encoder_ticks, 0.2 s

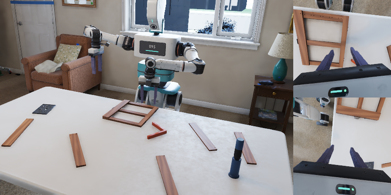R joints 128 66 -114 114 -72 94 -45, 391 -319 233, 0 0 -100, 100 0 0, 68. L joints 80 29 -80 94 -98 96 -102, 476 113 109, 0 -1 -100, -24 97 -1, 70. Torso joints 318. Base. Camera 1937 677 767, -86 -34 -37, -38 92 3
3504,2801,749,3343,1228,3120,1536,68,2964,2379,1139,3121,937,3136,884,70,318,0,0,2048

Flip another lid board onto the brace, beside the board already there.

3504,2800,749,3343,1227,3120,1537,68,2969,2462,1152,3132,950,3142,844,70,318,0,0,2048
